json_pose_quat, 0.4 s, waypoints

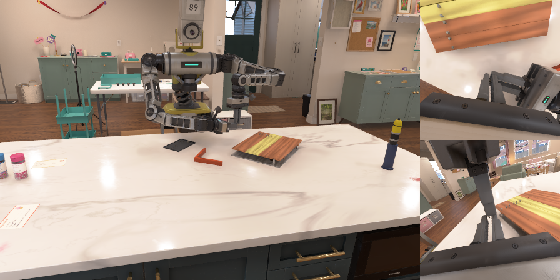R 357 179 101, -37 92 -16, 93 37 0, 9. L 358 193 124, 0 0 -100, 37 -93 0, 5. Base. Camera 1789 -300 559, -91 22 -34, 23 97 2
{"right": {"position": [0.357, 0.179, 0.101], "rotation": [0.538, -0.427, -0.629, -0.363], "gripper": 0.009}, "left": {"position": [0.358, 0.193, 0.124], "rotation": [0.002, 0.982, 0.191, 0.000], "gripper": 0.005}, "base": [0.000, 0.000, 0.000]}

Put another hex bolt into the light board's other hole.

{"right": {"position": [0.343, 0.142, 0.099], "rotation": [0.543, -0.512, -0.600, -0.288], "gripper": 0.010}, "left": {"position": [0.370, 0.226, 0.130], "rotation": [0.002, 0.975, 0.223, 0.001], "gripper": 0.000}}
